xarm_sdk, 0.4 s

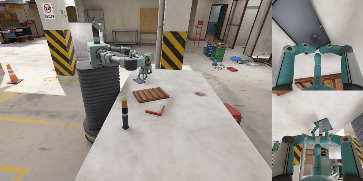R 450 -269 180, 18 55 -82, -69 66 29, 14, tips 0 -15 133, 13 7 133, -13 8 133. L 477 -138 30, 0 0 -100, 98 19 0, 12, tips 0 14 132, 13 -7 133, -12 -7 133. Base. Camera -172 -1520 702, 33 82 -47, 93 -38 0
right.set_servo_cartesian([449.9, -269.0, 179.8, 160.5, 29.8, -143.6])
right.set_gripper_position(84)
right.move_thumb(0.0, -15.1, 132.7)
right.move_index(13.0, 7.4, 133.0)
right.move_middle(-13.0, 7.6, 132.8)
left.set_servo_cartesian([477.1, -137.6, 29.7, -179.9, 0.1, 101.1])
left.set_gripper_position(73)
left.move_thumb(0.0, 13.6, 132.4)
left.move_index(12.6, -7.3, 133.1)
left.move_middle(-12.5, -6.8, 132.6)
base.move(0.0, 0.0, 0.0)

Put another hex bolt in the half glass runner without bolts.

right.set_servo_cartesian([450.0, -269.1, 179.7, 160.5, 29.8, -143.6])
right.set_gripper_position(85)
right.move_thumb(0.0, -14.6, 132.6)
right.move_index(13.2, 7.4, 132.9)
right.move_middle(-13.1, 7.8, 132.7)
left.set_servo_cartesian([477.9, -137.8, 15.8, -179.9, 0.2, 101.7])
left.set_gripper_position(72)
left.move_thumb(0.0, 13.8, 132.5)
left.move_index(12.6, -6.9, 133.0)
left.move_middle(-12.6, -7.3, 132.8)
